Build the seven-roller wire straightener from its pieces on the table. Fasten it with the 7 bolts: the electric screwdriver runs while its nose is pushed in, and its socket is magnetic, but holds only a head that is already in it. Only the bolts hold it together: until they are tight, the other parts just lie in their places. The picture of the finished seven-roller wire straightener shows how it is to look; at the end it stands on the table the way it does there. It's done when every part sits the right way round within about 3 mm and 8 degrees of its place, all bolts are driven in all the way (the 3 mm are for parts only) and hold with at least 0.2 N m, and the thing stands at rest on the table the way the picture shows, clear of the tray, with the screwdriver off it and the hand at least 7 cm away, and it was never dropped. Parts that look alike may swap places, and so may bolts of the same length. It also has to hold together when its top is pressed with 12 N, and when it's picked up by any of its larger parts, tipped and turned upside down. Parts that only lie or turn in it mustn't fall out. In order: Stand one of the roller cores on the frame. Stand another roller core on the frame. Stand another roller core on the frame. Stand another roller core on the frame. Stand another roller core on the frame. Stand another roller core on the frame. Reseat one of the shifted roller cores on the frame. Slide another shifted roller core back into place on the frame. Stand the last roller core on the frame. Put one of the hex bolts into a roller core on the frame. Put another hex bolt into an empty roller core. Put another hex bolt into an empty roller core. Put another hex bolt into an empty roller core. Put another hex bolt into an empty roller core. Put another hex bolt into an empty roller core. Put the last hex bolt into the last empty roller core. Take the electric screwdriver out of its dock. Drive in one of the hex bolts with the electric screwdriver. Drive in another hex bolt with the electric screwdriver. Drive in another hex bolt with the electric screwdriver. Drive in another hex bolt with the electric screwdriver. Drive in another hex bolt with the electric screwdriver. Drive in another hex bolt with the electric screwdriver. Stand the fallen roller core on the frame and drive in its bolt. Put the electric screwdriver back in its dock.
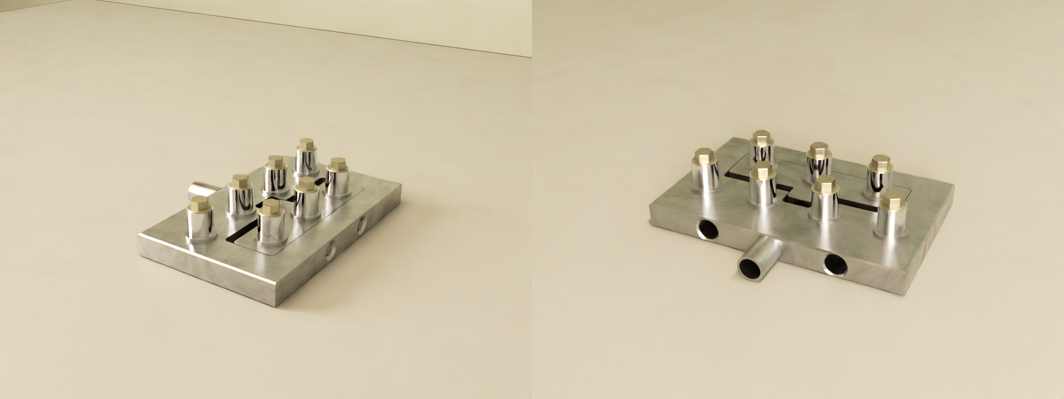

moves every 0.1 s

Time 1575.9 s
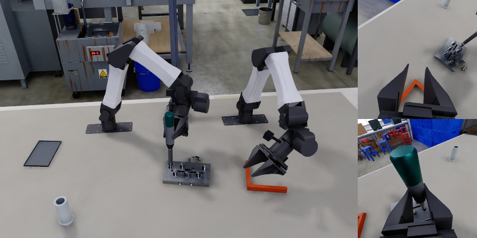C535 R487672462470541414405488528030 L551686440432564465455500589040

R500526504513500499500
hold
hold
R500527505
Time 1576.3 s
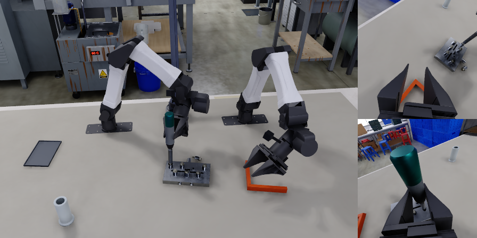C535 R487672462470540414405487528030 L551686440432564465455500589040

hold
hold
R500528505
hold
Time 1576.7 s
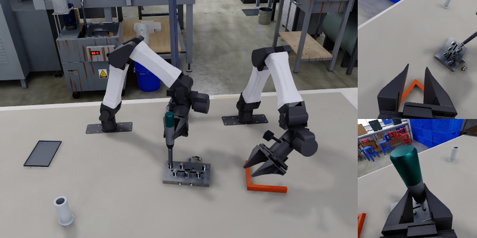C535 R487672462470540414405487528030 L551686440432564465455500589040

hold
hold
hold
hold
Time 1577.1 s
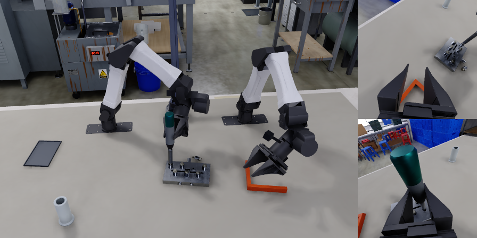C535 R487672462469540414405487528030 L551686440432564465455500589040

hold
hold
hold
hold
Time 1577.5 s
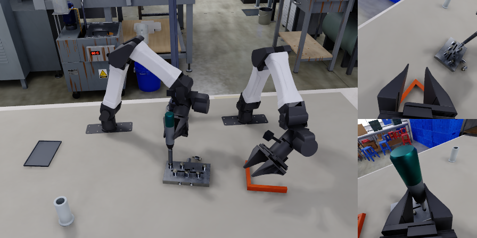C535 R487672462469540414405487528030 L551686440432564465455500589040

hold
R500529505515500498500
hold
hold
